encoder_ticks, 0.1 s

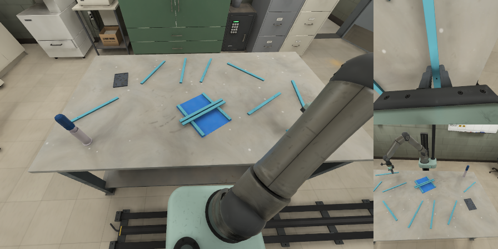R joints 46 39 -7 91 5 50 21, 405 -438 68, 0 0 -100, -96 -26 0, 16. Torso joints 430. Base. Camera 5 149 670, 57 -1 -82, -2 -100 0
2566,2490,1973,3085,2107,2619,2284,16,430,0,0,2048

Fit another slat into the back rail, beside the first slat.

2556,2469,1997,3107,2087,2616,2223,0,430,0,0,2048
